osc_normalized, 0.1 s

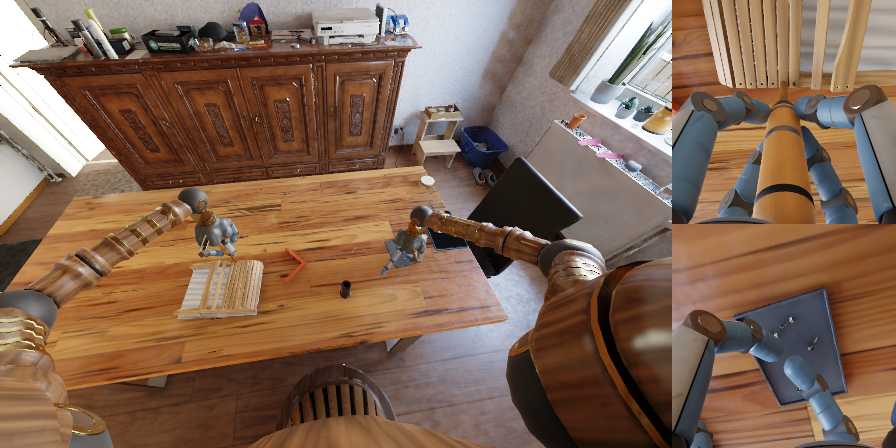R 619 -407 35, 0 -1 -100, 85 53 0, 8, tips 0 -14 163, 146 0 158, 0 14 163, -144 0 160. L 675 350 178, 1 0 -100, -64 77 -1, 23, tips 0 26 177, 25 -6 177, -7 -16 176, -19 3 176. Base. Camera 112 -11 990, 61 -9 -79, -14 -99 0

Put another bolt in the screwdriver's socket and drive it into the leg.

[0.000, 0.000, 0.000, 0.000, 0.000, 0.000, 0.91, 0.000, 0.000, 0.000, 0.000, 0.000, 0.000, 0.000, 0.000, 0.000, 0.000, 0.000, 0.000, 0.000, 0.000, 0.000, 0.000, 0.000, 0.000, 0.92, 0.000, 0.000, 0.000, 0.000, 0.000, 0.000, 0.000, 0.000, 0.000, 0.000, 0.000, 0.000, 0.000, 0.000, 0.000]
